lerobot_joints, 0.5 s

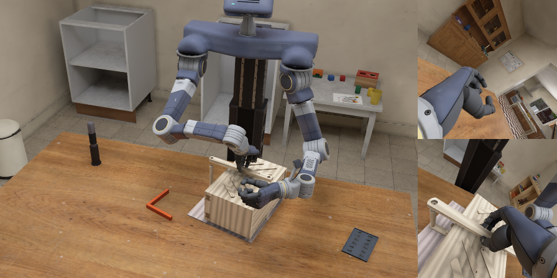R joints 0 57 -69 80 91 -102 -86, 300 68 208, -1 0 -100, -96 27 1, 17, tips 15 29 124, 24 62 125, 6 62 125, -10 42 56, -22 42 51. L joints 52 30 -57 77 116 -52 4, 559 104 319, -3 -100 7, -100 3 -2, 12, tips 17 -28 107, 17 -66 107, 7 -43 74, -10 -40 66, -21 -39 60. Torso joints 653. Base. Camera 1700 318 1230, -81 -23 -53, -28 96 2
{"right_j1.pos": 0.0, "right_j2.pos": 56.8, "right_j3.pos": -69.1, "right_j4.pos": 80.1, "right_j5.pos": 90.8, "right_j6.pos": -101.8, "right_j7.pos": -86.2, "right_grip.pos": 18, "right_thumb_x.pos": 15.0, "right_thumb_y.pos": 29.2, "right_thumb_z.pos": 123.9, "right_index_x.pos": 24.1, "right_index_y.pos": 61.7, "right_index_z.pos": 125.2, "right_middle_x.pos": 6.3, "right_middle_y.pos": 61.6, "right_middle_z.pos": 125.3, "right_ring_x.pos": -9.8, "right_ring_y.pos": 42.5, "right_ring_z.pos": 55.8, "right_little_x.pos": -21.6, "right_little_y.pos": 41.8, "right_little_z.pos": 50.6, "left_j1.pos": 52.5, "left_j2.pos": 30.4, "left_j3.pos": -56.9, "left_j4.pos": 77.1, "left_j5.pos": 116.5, "left_j6.pos": -52.3, "left_j7.pos": 3.8, "left_grip.pos": 13, "left_thumb_x.pos": 17.1, "left_thumb_y.pos": -27.8, "left_thumb_z.pos": 106.5, "left_index_x.pos": 17.4, "left_index_y.pos": -66.3, "left_index_z.pos": 107.3, "left_middle_x.pos": 6.6, "left_middle_y.pos": -43.4, "left_middle_z.pos": 73.7, "left_ring_x.pos": -9.8, "left_ring_y.pos": -39.9, "left_ring_z.pos": 65.9, "left_little_x.pos": -21.3, "left_little_y.pos": -39.2, "left_little_z.pos": 59.5, "t1.pos": 652.7, "forward.pos": 0.0, "left.pos": 0.0, "turn_left.pos": 0.0}

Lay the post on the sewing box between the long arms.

{"right_j1.pos": 0.0, "right_j2.pos": 56.6, "right_j3.pos": -69.2, "right_j4.pos": 80.0, "right_j5.pos": 90.6, "right_j6.pos": -101.7, "right_j7.pos": -86.3, "right_grip.pos": 3, "right_thumb_x.pos": 17.0, "right_thumb_y.pos": 48.8, "right_thumb_z.pos": 117.9, "right_index_x.pos": 22.7, "right_index_y.pos": 52.2, "right_index_z.pos": 122.0, "right_middle_x.pos": 5.7, "right_middle_y.pos": 51.5, "right_middle_z.pos": 121.2, "right_ring_x.pos": -9.9, "right_ring_y.pos": 42.1, "right_ring_z.pos": 56.1, "right_little_x.pos": -21.3, "right_little_y.pos": 41.8, "right_little_z.pos": 50.5, "left_j1.pos": 53.2, "left_j2.pos": 29.8, "left_j3.pos": -56.4, "left_j4.pos": 77.2, "left_j5.pos": 116.3, "left_j6.pos": -51.4, "left_j7.pos": 5.0, "left_grip.pos": 12, "left_thumb_x.pos": 17.1, "left_thumb_y.pos": -27.2, "left_thumb_z.pos": 106.4, "left_index_x.pos": 17.3, "left_index_y.pos": -66.2, "left_index_z.pos": 107.3, "left_middle_x.pos": 6.6, "left_middle_y.pos": -43.6, "left_middle_z.pos": 73.4, "left_ring_x.pos": -9.8, "left_ring_y.pos": -40.6, "left_ring_z.pos": 65.8, "left_little_x.pos": -21.5, "left_little_y.pos": -39.0, "left_little_z.pos": 59.6, "t1.pos": 652.7, "forward.pos": 0.0, "left.pos": 0.0, "turn_left.pos": 0.0}
